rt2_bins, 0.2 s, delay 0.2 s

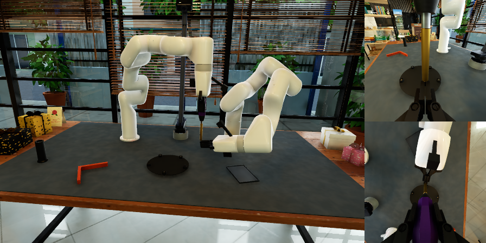R 428 137 319, 0 1 -100, 99 -16 0, 29. L 437 160 142, -33 -92 -19, -94 34 0, 2. Camera 1378 136 528, -95 -9 -29, -10 100 2

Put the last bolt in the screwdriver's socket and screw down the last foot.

0 128 128 128 128 128 129 254 128 128 128 128 128 128 255
